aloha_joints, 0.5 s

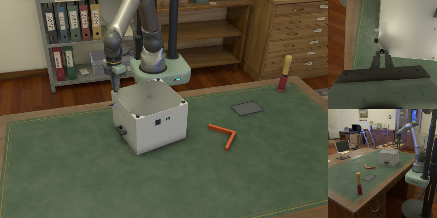R joints 33 21 -2 95 1 64 30, 460 -290 219, 0 0 -100, 91 42 0, 13. Torso joints 431. Base. Camera 1849 -495 1065, -78 25 -57, 29 96 2
[0.576, 0.361, -0.037, 1.657, 0.010, 1.124, 0.525, 0.12, 0.431, 0.000, 0.000, 0.000]

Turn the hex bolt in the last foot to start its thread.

[0.574, 0.365, -0.039, 1.665, 0.011, 1.112, 0.527, 0.12, 0.431, 0.000, 0.000, 0.000]
